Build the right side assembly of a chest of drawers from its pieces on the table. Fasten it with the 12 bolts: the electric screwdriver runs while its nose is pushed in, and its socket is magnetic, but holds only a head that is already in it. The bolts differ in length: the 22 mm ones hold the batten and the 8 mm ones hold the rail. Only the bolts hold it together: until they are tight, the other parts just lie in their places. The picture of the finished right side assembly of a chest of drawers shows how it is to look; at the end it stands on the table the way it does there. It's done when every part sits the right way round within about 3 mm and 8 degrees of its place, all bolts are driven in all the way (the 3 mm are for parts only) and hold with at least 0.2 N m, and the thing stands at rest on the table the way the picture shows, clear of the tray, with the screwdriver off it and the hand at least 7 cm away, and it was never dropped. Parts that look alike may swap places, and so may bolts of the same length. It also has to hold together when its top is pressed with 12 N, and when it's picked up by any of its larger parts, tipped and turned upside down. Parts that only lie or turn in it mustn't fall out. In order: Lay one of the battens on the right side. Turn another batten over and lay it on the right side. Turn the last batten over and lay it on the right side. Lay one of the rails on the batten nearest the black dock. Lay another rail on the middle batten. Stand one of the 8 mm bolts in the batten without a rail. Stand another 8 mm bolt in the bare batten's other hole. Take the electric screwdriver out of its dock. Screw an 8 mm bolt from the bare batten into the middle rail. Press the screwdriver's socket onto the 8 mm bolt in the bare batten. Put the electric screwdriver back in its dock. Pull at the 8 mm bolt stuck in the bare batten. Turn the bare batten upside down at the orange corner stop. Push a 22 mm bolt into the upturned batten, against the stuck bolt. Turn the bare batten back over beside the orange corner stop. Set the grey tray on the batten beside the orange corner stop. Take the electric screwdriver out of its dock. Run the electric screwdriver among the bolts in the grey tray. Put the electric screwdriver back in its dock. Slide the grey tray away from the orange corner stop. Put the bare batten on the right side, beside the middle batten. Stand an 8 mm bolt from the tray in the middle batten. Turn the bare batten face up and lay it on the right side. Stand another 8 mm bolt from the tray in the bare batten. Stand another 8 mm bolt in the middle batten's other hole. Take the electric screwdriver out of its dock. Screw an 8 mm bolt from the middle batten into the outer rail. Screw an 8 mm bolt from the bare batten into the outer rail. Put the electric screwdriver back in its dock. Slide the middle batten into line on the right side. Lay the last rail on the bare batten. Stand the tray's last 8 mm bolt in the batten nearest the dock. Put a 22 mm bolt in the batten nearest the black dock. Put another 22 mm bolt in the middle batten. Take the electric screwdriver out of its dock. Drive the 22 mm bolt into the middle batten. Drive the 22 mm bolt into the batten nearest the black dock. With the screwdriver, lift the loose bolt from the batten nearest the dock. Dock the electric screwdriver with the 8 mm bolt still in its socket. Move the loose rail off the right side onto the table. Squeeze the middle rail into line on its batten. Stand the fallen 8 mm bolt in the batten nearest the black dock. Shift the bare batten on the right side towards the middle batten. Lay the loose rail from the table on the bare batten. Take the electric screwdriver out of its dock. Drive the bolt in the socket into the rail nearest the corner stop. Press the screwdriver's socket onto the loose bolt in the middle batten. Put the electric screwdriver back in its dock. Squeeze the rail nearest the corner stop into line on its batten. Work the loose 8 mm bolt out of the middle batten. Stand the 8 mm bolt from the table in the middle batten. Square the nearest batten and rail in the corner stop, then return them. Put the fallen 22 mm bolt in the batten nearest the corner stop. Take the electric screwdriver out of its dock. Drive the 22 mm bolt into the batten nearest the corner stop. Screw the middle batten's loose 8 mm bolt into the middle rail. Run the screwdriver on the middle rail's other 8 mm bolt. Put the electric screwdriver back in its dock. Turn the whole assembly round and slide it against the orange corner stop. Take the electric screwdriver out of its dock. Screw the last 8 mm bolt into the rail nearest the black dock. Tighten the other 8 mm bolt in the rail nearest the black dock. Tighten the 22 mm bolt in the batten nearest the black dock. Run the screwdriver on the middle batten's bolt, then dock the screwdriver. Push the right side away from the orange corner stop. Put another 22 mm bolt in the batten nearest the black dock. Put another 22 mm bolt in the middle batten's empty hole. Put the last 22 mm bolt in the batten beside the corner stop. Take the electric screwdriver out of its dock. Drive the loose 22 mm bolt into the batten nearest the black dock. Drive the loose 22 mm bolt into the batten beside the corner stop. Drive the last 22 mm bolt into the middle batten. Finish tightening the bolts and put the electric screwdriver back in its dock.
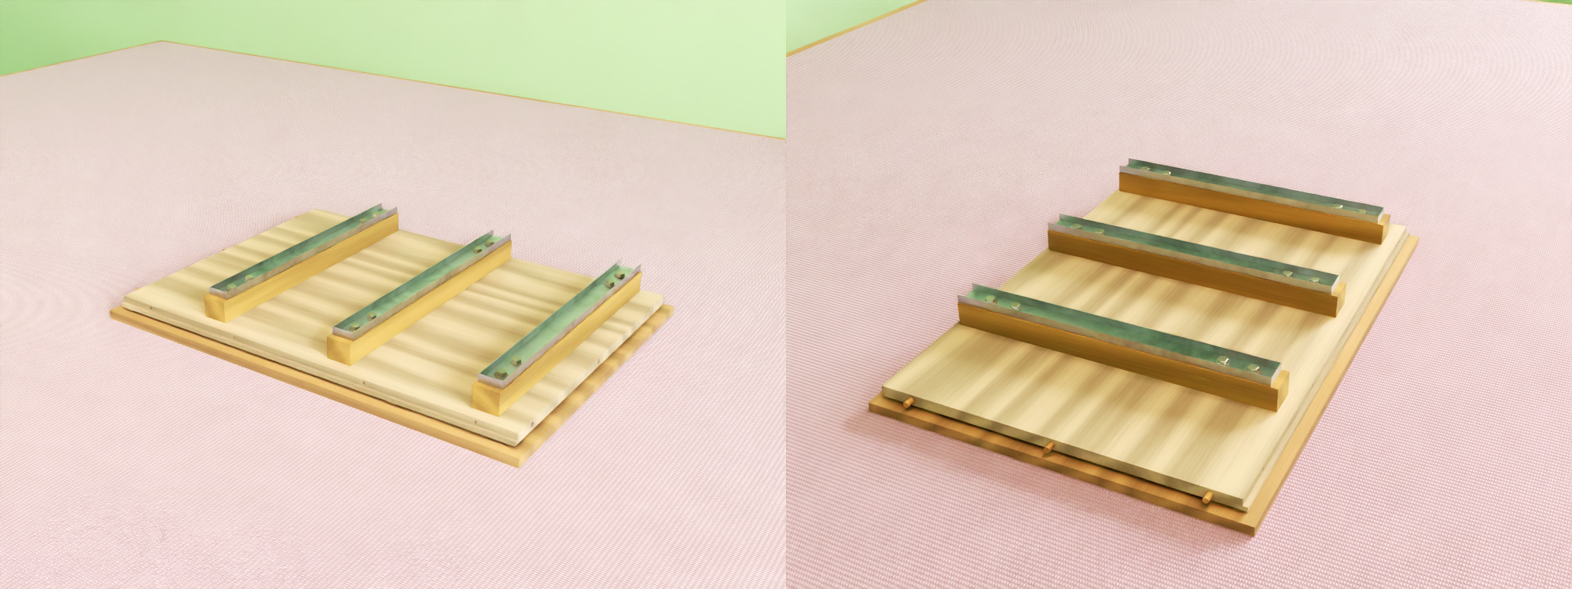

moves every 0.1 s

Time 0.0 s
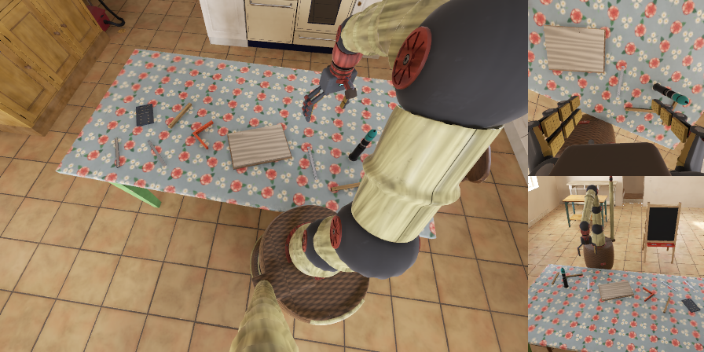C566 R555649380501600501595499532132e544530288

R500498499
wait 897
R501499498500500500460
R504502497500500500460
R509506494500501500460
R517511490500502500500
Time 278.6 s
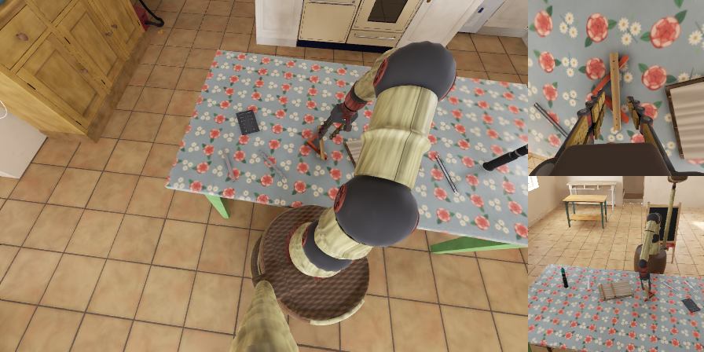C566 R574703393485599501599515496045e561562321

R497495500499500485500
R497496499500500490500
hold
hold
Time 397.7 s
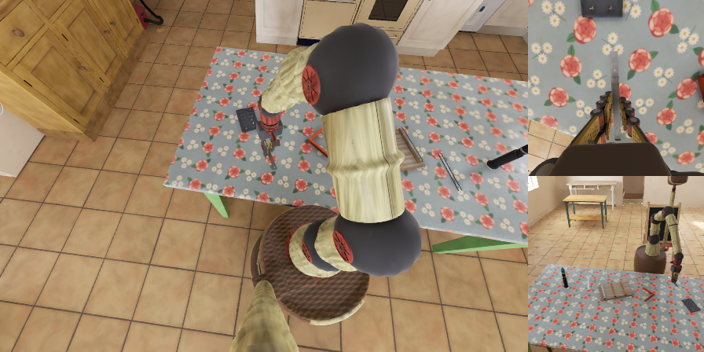C566 R508696369499600500595501533014e529547305

R554499505
R555500503500502499500
R555500503
R555500504
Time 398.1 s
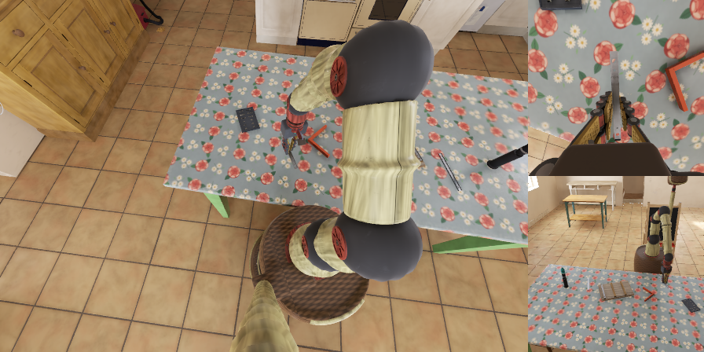C566 R531697371499600501595501531014e538546305

R555499505500501498500
R555498505
R556498504
R556498504501501499500
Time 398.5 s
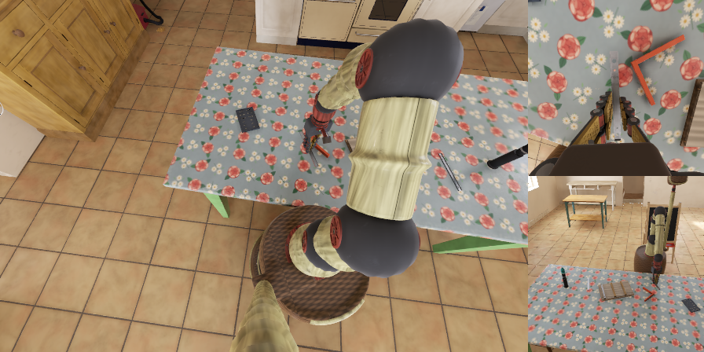C566 R554697374499600501595501530014e547547307

R556497504
R556496503500501498500
R556497504500502498500
R556498504
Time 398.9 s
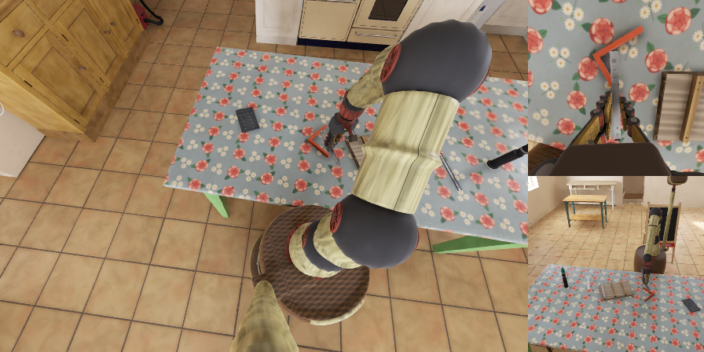C566 R578696375499600501596500528014e556548309

R556498504
R555498505500501499500
R554498505
R554498504500501498500
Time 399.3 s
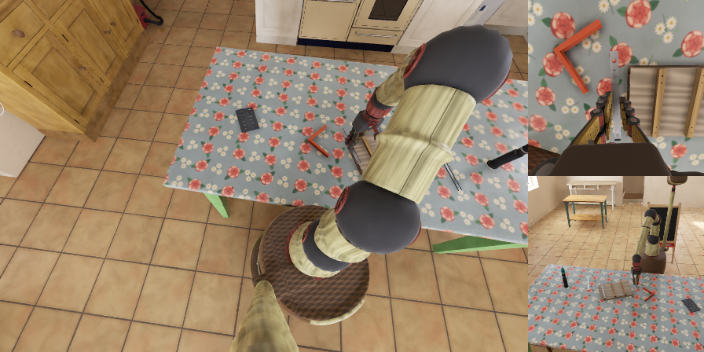C566 R601696377499600501596501527014e567552312

R554498504500501498500
R554498504
R555497504500501499500
R555498503
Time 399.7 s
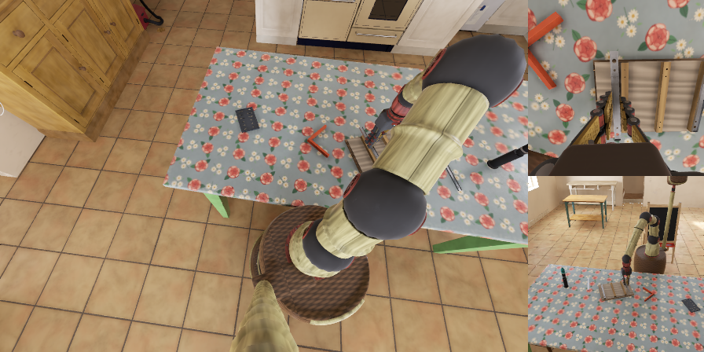C566 R624696379500600500597500525014e579557315

R553499503501501499500
R550501503
R543503503500501499500
R534507503
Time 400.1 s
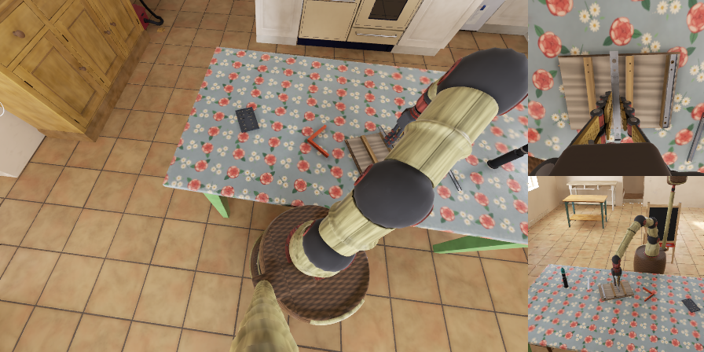C566 R645697381499600500597501524014e590563318

R523510503500501498500
R512511501
R504510500
R500509499
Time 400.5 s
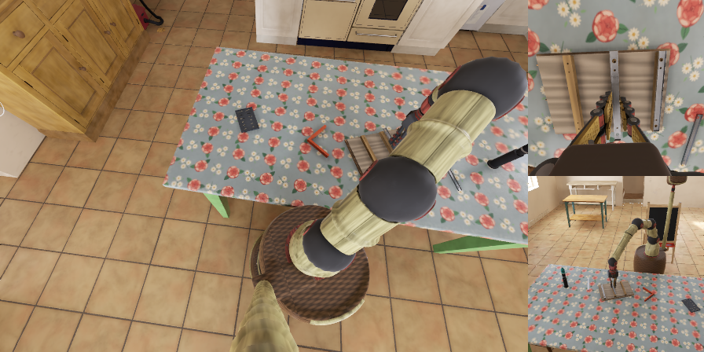C566 R652702382501600500597499523014e594568320

R500505499
R500502499
hold
R499499499
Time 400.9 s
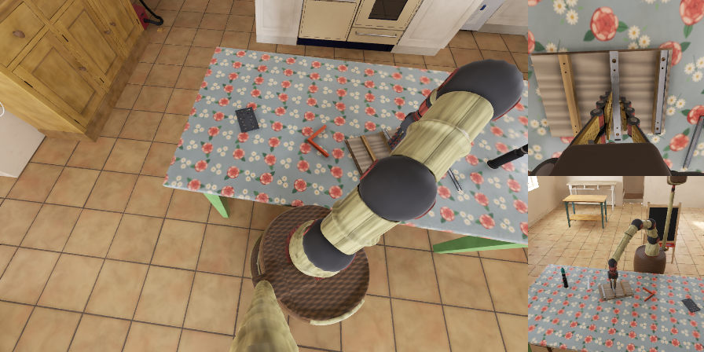C566 R652704382501600500597499523014e595570321

hold
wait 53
R499499499
R499500498501500500500
R499502498
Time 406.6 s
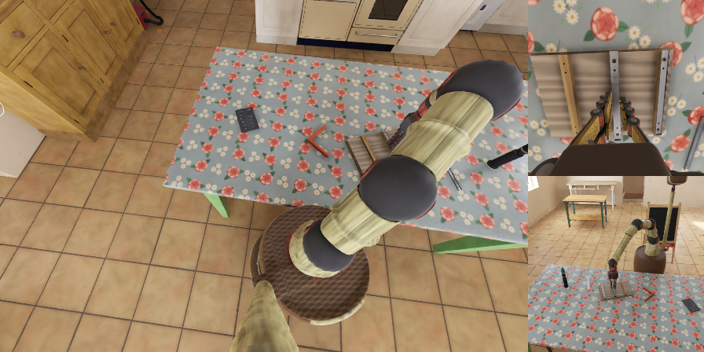C566 R652705382501600501597499523014e595570321

R499503498501500501500
R499504498
R500503498
R499502498
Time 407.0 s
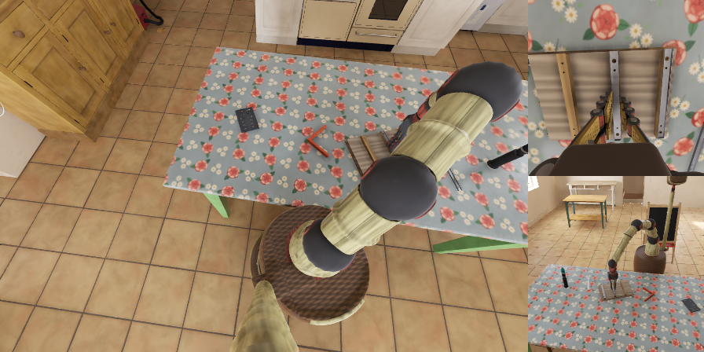C566 R652707381500600501597500523014e596571321

hold
R499499499
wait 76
R500498499
hold
hold
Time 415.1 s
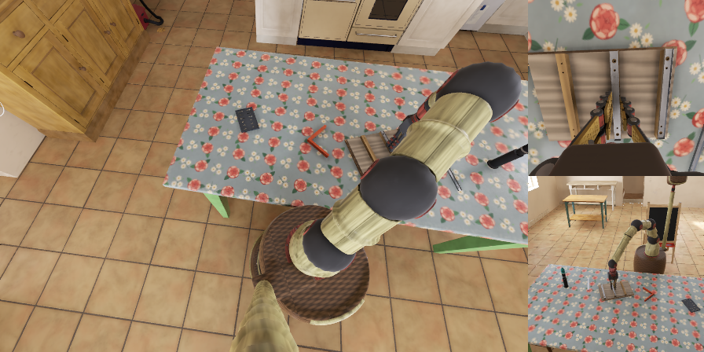C566 R652707382500600501597500523014e596571321

R500498499
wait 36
R500498499500500500514
R500498499500500500507
hold
hold
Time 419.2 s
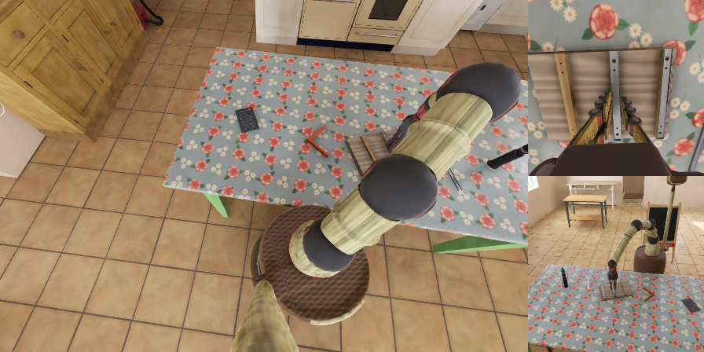C566 R652707382500600501597500523023e596571321

hold
hold
hold
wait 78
R499498498
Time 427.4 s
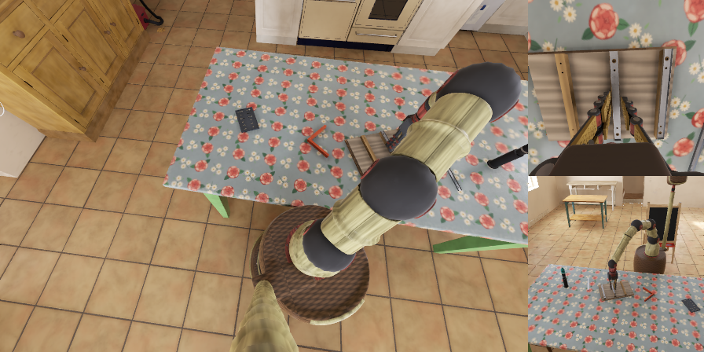C566 R652707382500600501597500523021e596571321

R499499498500500499500
hold
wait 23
R499498499500500500491
R500498499
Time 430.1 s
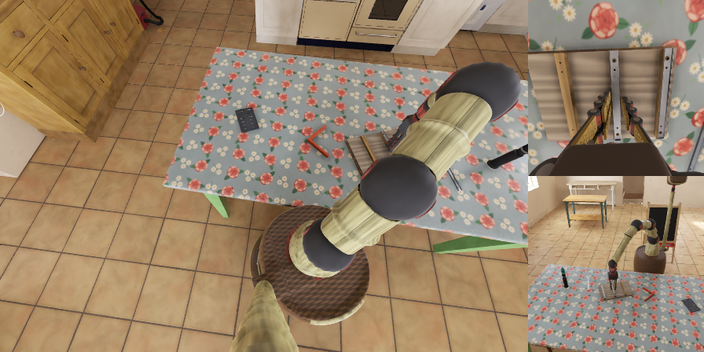C566 R652707381501600501597499523021e596571321

hold
hold
R500498498
hold
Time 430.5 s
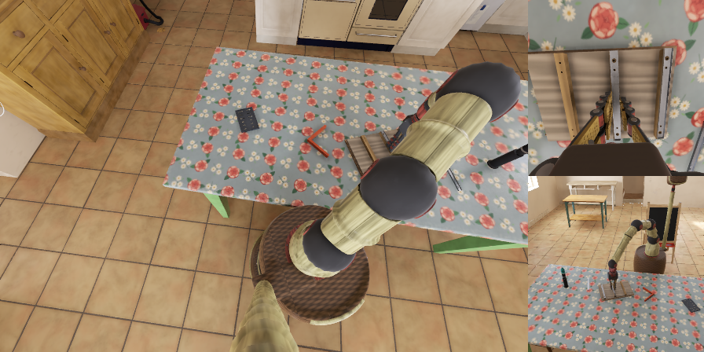C566 R652707381501600501597499523015e596571321

R500498499500500500496
R499498499
hold
hold
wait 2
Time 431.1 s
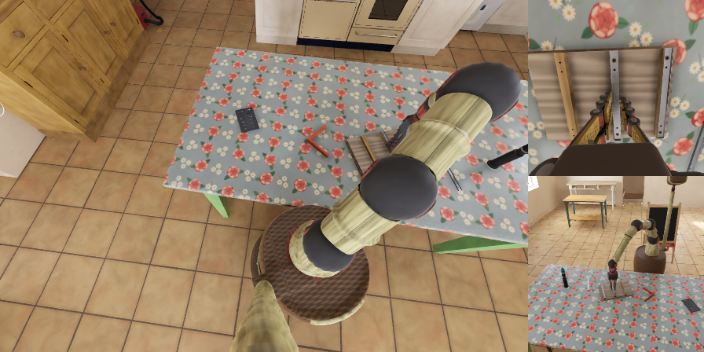C566 R652707381501600501597499523014e596571321

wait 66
R499497498
hold
hold
hold
hold
hold
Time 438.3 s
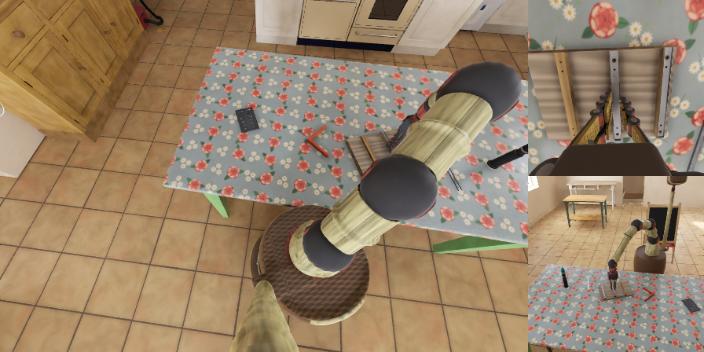C566 R652707381501600501597499523014e596571321

hold
hold
hold
hold
hold
hold
hold
hold
hold
hold
hold
hold
hold
hold
hold
hold
hold
hold
hold
hold
hold
hold
hold
hold
hold
hold
hold
hold
hold
hold
hold
hold
hold
hold
R499498500
hold
hold
R499498499
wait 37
R499498499500500500514
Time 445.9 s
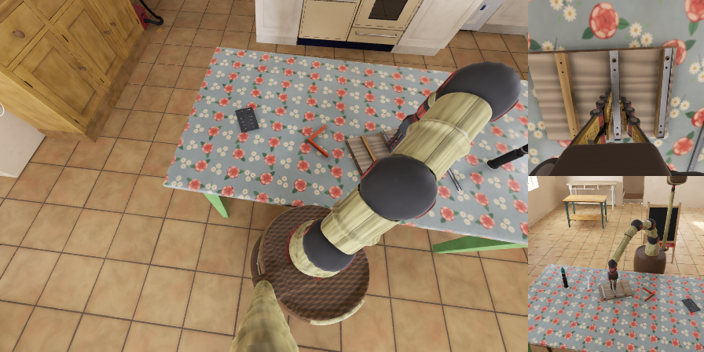C566 R652707381501600501597499523014e596571321

R500498499500500500506
hold
hold
hold
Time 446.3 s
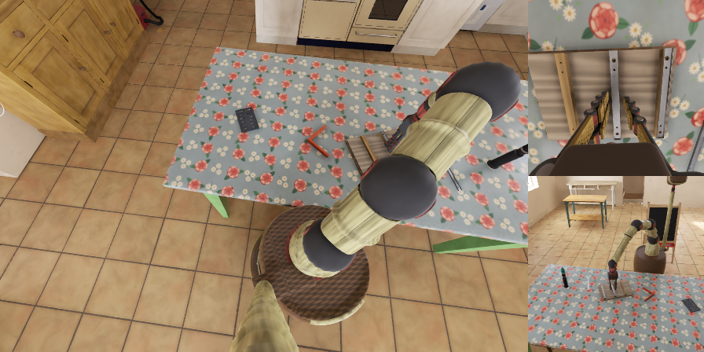C566 R652707381501600501597499523026e596571322

hold
hold
hold
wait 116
R500497499
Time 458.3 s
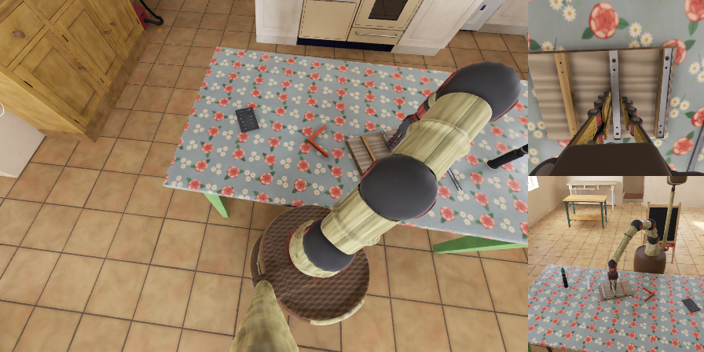C566 R652707381501600501597499523021e596571322

R500494499
R499489499
R498484499
R494480500500501500490
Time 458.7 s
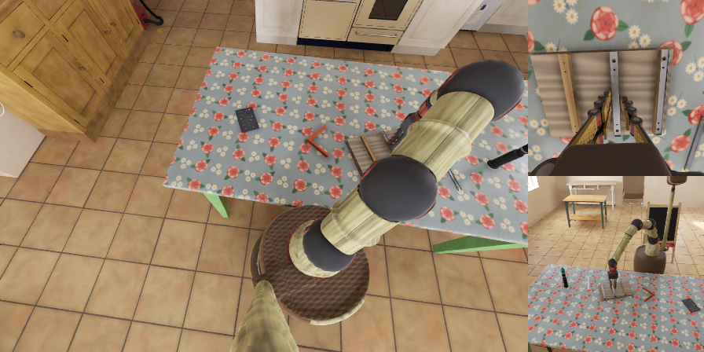C566 R652704381501600501597499523021e595569320

R486479503500504500500
R476481506500506500500
R465486509500509500500
R457491510500511501500
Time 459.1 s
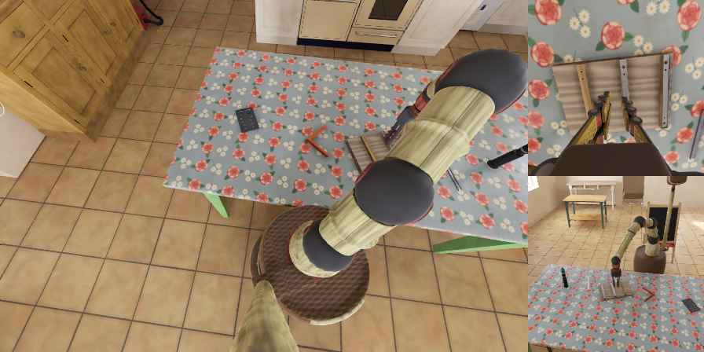C566 R643697384501600501599499515018e588563320

R452496513500513501500
R449499515500514500500
R447500516500514500500
R447499516500514501500
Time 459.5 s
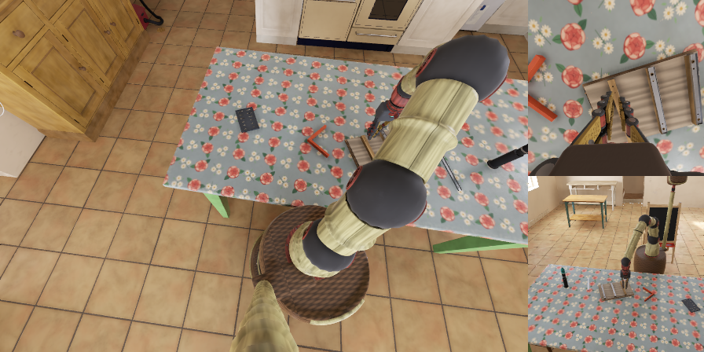C566 R622696391502600501600498495011e577560321

R448498515500514501500
R448498515501514501500
R447498515501514501500e476501506
R447498514500514501500
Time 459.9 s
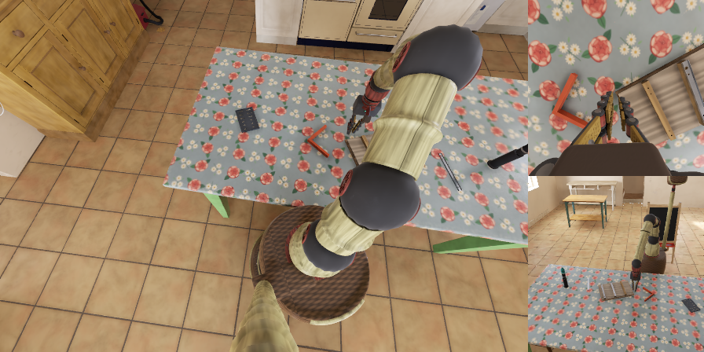C566 R602696396501600501597499477011e567558324

R448498515500514501500
R449498516501514501500
R448499516501514501500
R447499516500514501500
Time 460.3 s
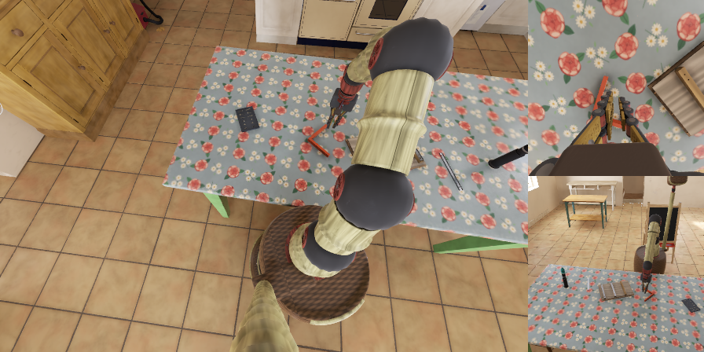C566 R577695404501600501589500454011e557557326

R447499516500514501500
R447499515500514501500
R448498515501514501500
R448498516501514501500
